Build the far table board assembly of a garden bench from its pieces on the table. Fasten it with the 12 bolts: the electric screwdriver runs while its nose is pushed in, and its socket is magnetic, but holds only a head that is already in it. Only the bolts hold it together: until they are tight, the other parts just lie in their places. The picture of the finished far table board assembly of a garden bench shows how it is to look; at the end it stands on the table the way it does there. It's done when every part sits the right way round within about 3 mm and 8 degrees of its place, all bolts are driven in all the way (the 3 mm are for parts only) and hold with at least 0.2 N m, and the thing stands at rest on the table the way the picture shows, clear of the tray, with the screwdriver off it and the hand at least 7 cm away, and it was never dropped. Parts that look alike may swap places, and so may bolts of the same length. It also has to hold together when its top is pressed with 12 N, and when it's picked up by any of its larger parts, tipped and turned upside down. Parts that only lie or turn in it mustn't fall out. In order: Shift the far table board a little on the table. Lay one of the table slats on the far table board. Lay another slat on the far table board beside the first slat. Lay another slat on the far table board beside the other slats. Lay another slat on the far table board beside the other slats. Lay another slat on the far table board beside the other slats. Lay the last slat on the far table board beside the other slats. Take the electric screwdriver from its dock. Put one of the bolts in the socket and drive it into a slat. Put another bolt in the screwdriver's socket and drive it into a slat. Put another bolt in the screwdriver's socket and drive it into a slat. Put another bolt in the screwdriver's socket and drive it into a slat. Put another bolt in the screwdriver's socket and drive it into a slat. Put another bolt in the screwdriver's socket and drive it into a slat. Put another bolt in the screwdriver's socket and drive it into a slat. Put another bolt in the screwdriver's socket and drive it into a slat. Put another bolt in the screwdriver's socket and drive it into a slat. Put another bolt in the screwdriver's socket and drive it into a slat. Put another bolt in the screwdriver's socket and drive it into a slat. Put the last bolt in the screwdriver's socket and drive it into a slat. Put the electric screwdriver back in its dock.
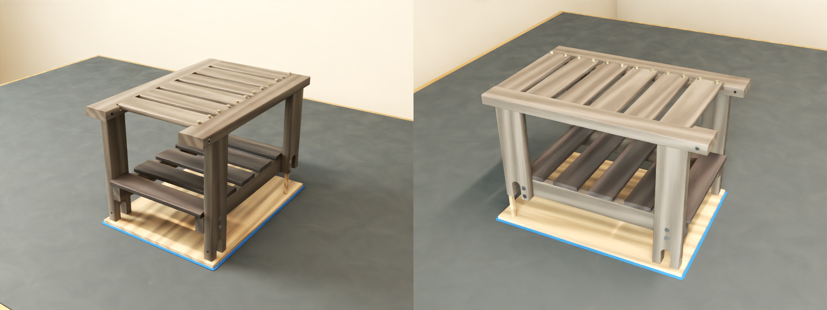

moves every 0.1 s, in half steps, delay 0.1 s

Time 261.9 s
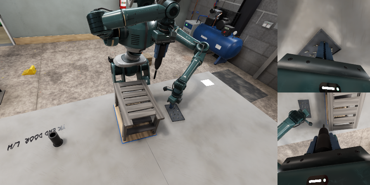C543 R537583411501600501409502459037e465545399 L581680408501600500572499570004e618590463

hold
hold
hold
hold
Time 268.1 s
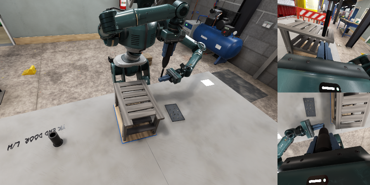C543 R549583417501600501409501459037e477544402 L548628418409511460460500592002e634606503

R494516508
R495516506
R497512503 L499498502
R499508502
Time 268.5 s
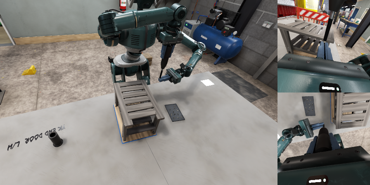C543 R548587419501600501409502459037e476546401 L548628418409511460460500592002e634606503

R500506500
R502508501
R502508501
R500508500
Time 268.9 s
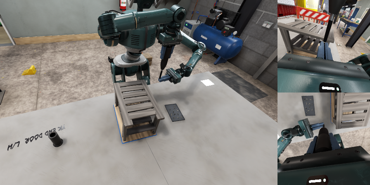C543 R548588419501600501409502459037e476547401 L548628418409512460460500591002e634606504

hold
hold
hold
L500496500
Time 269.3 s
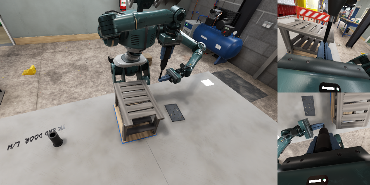C543 R548588419501600501409502459037e476547401 L548628418409512460460500592001e634606503

R500500500
R500498500
hold
hold
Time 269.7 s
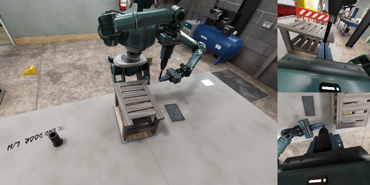C543 R548588419501600501409501459037e476547401 L548628418409512460460500592001e634606503

hold
R500500500
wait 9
L500498500499500502500
hold
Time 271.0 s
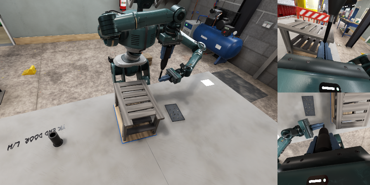C543 R548588419501600501409501459037e476547401 L548628418409512460460500592001e634606503

R500496500
L500498500500500500515
R499496502 L500500500500500500511
hold
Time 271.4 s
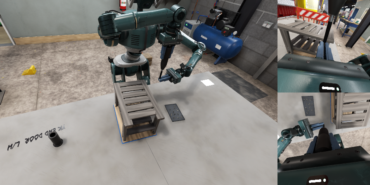C543 R548587419501600501409501459037e476546401 L548628418409511460460500592009e634606503

hold
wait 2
R500494500
R500490500
R500484500e498486504 L503500503
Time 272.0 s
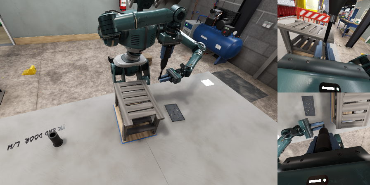C543 R548587419501600501409502459037e476546401 L548628418409511460460500592012e634606504

R500478500 L514498508
R499476497 L530500511503498499500
R497480492 L552510512514498498500
R495484478 L559522509532496492500
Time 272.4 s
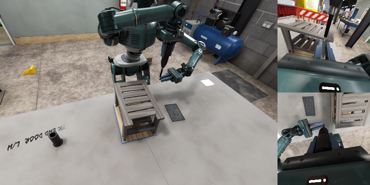C543 R548583418501600501409502459037e475544402 L552628420409512459459499591012e635605506

R492494455 L555538500558488484500
R489502432 L546550490574482481500
R485504416 L542554484580474479500e509422456
R484506408 L539556480579466476500
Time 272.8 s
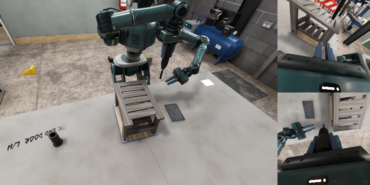C543 R546582409501600501409502459037e473545401 L564635421415536462450469581012e638593506

R483506405 L538556480578460473500
R485506406e493508492 L534558482573454474500
R485506406 L536558483568448471500
R484508409 L539556482562444469500e461436417
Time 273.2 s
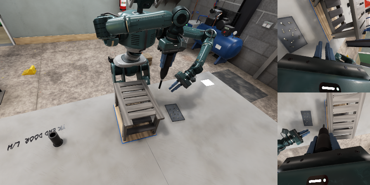C543 R543584388501600501409502459037e471549399 L571646417435570470424445536012e637576492

R483510411 L539554480558440464500e457466424
R486508413 L539552480549436463500e458490428
R487508415 L541552481544432461500e458508433
R491506428 L539552482538434460500e456526437
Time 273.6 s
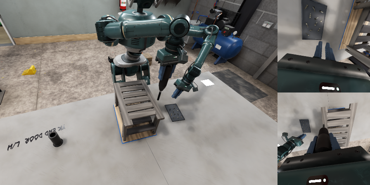C543 R539586368501600502409502459037e473552398 L579657413467593484410464477012e628567475

R494512449e526510505 L537558481528440462500e454540440
R498510471 L530558483518452469500e462546452
R500506489 L517554490509474484500
R501504498 L506546496
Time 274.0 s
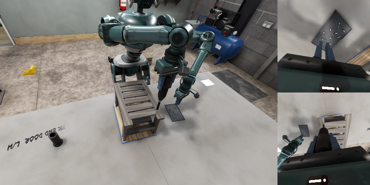C543 R537589356501600501409502459037e479554399 L586669407498600498425497434012e619575463

R502500501 L502526496
hold
L500504500
hold
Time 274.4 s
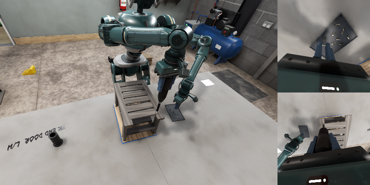C543 R537590356501600501409501459037e479555399 L587675407500600499427499432012e617580461

hold
hold
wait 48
R496498498
R489498495
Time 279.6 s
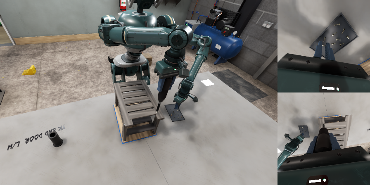C543 R537590356501600501409502459037e479555399 L587676407500600499427499432012e617580461

R480498491
R474498489
R473498488
R473498488
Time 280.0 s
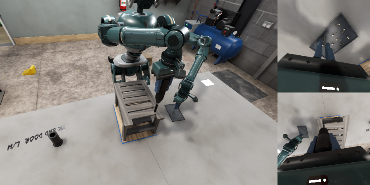C543 R534590354501600501409502459037e476555398 L587676407500600499427499432012e617580461

R474500489
R473500488
R478502490
R489506495
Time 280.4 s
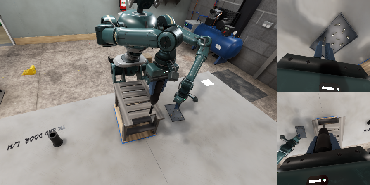C543 R528591351501600501409502459037e471555397 L587676407500600499427499432012e617580461

R498508499
R502508501
R499504502
R498500504
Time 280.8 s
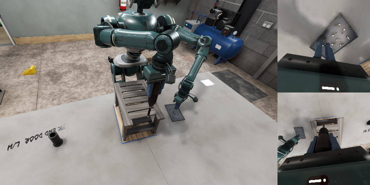C543 R526593350501600501409502459037e470556396 L587676407500600499427499432012e617580461

R499496506
R499496506
R498496505
hold
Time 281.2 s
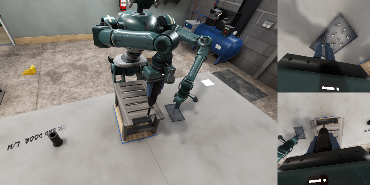C543 R526594351501600501409501459037e469557396 L587676407500600499427499432012e617580461

R500496500
R503492499
R503488499
R502484501
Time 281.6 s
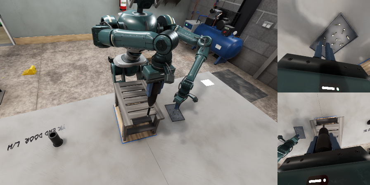C543 R526593351501600501409502459037e469556396 L587676407500600499427499432012e617580461

R505484502
R516490507
R524496511
R527498512
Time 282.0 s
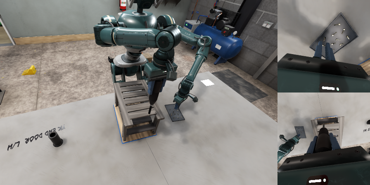C543 R528591352501600501409502459037e471555397 L587676407500600499427499432012e617580461

R526498511
R527498512
R526498511
R523500512
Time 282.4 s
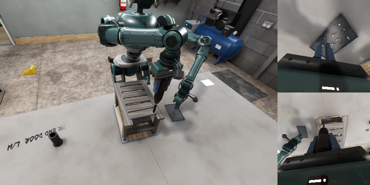C543 R534591354501600501409502459037e476555398 L587676407500600499427499432012e617580461

R514498508
R506498505
hold
hold
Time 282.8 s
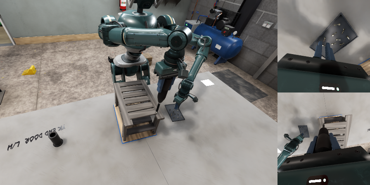C543 R537591356501600501409502459037e478555398 L587676407500600499427499432012e617580461

R500496500
hold
hold
hold
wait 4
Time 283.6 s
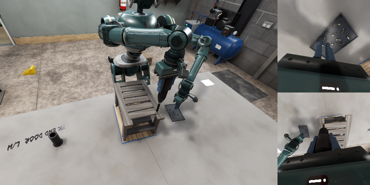C543 R537591356501600501409502459037e478555398 L587676407500600499427499432012e617580461

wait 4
R497500503
R493502506
hold
R497500503
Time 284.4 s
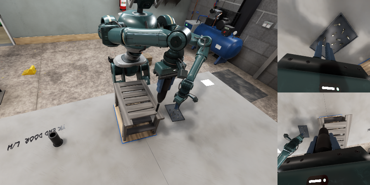C543 R537592356501600501409501459037e477555398 L587676407500600499427499432012e617580461

R499500502
R500500500
R500500500
R500502500
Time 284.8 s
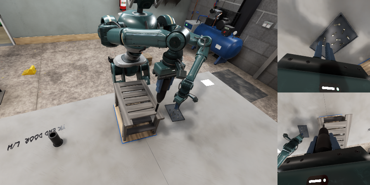C543 R536592357501600501409502459037e476556397 L587676407500600499427499432012e617580461

hold
hold
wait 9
R499498502
R501504503
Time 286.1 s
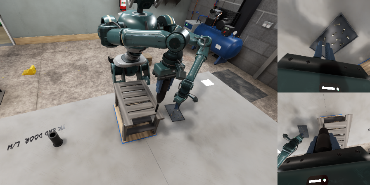C543 R536593357501600501409502459037e476556397 L587676407500600499427499432012e617580461

R501508503
R500508500
R500508500
R500512500
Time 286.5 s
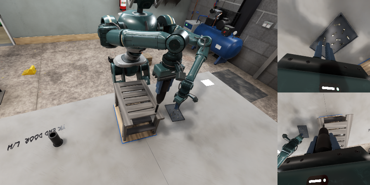C543 R536594357501600501409502459037e475557397 L587676407500600499427499432012e617580461

R500510500 L500500500501500498500
hold
hold
hold
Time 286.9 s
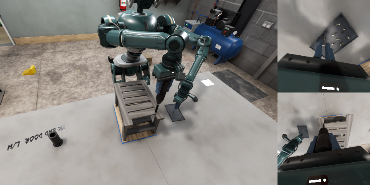C543 R536595357501600501409501459037e475557397 L587676407501600499427500432012e617580460

hold
hold
R500510500
hold
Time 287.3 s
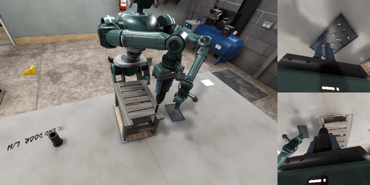C543 R536595357501600501409501459037e475557397 L587676407501600499427500432012e617580460

hold
hold
hold
R500510500
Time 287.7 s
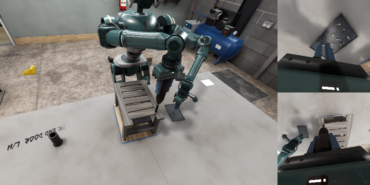C543 R536595357501600500409501459037e475557397 L587676407501600499427500432012e617580460

hold
hold
hold
hold
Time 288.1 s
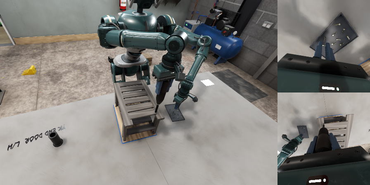C543 R536595357501600500409501459037e475557397 L587676407501600499427500432012e617580460

R501510498
hold
hold
hold
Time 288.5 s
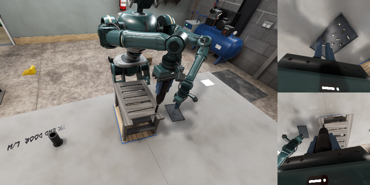C543 R536595357501600501409501459037e475557397 L587676407501600499427500432012e617580460

R500510500
hold
hold
hold
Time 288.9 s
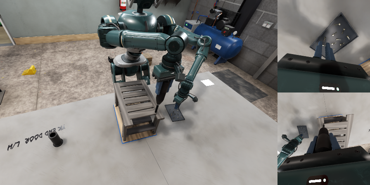C543 R536596357501600500409501459037e475557397 L587676407501600499427500432012e617580460

hold
hold
R500510500
hold
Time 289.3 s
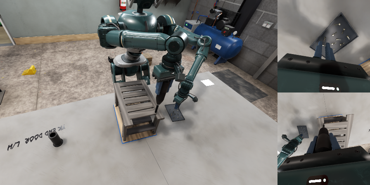C543 R536596357501600500409501459037e475557397 L587676407501600499427500432012e617580460

hold
hold
hold
R500510500
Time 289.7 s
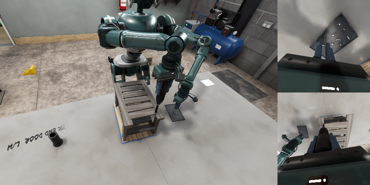C543 R536596357501600500409501459037e475557397 L587676407501600499427500432012e617580460

hold
hold
hold
hold
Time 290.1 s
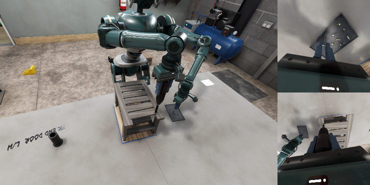C543 R536596357501600500409501459037e475557397 L587676407501600499427500432012e617580460

R500510500
L501502498
L504510495500502500500
L505518494500504500500
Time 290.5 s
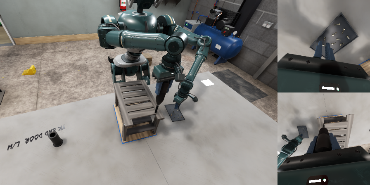C543 R536596357501600500409501459037e475558397 L587676407501600499427500432012e617580460

L504520495500504500500
L503516499
hold
L500502500
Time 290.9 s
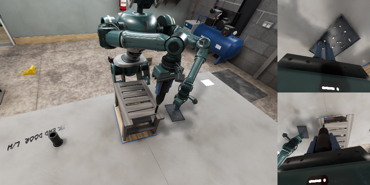C543 R536596357501600500409501459037e475558397 L588679406501600499425500434012e616582460

R500510500 L500502500500500500495
hold
hold
hold
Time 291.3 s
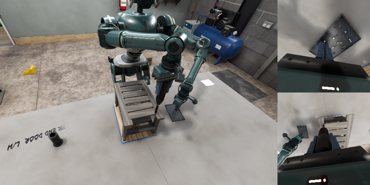C543 R536596357501600500409501459037e475558397 L588680406501600499425500434004e616583460

L501500498
R501510498 L502500496
L502502495
R500510500 L502504495
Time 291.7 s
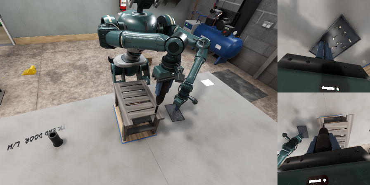C543 R536596357501600501409501458037e475558397 L588680406501600499425500434004e616583460

L501504498
hold
L502502501500500500495
hold
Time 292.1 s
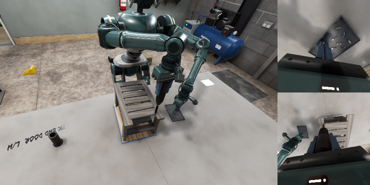C543 R536596357501600500409501459037e475558396 L588680405501600499425500434004e615583460

hold
hold
hold
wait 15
R500506500 L499500497
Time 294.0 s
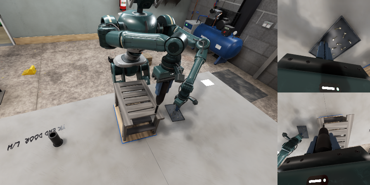C543 R536596357501600500409501459037e475558396 L589680405501600499425500434002e616583460

R500500500 L501492498
R501492498 L500480500
R500484500 L495460502
R501476503 L486444507497508507500
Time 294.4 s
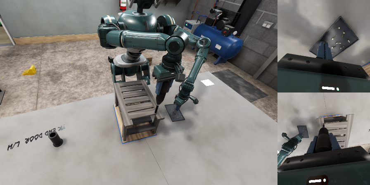C543 R536595357501600501409502459037e475557397 L588677405501600499425500434002e616582460

R501470507 L476432514488530521500
R503474519 L469432519478550534500
R509480539 L464436521469562541500
R512482560 L459440523462566542500
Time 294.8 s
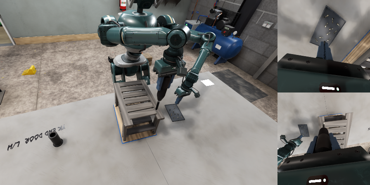C543 R537590360501600501409501459037e475555398 L584663409481598490412479457002e624576469

R516484577 L454438525453566540500
R517484584 L455436526446564537500
R520484588e490482502 L458434525440558532500
R520484588e493468510 L460432526435554532500
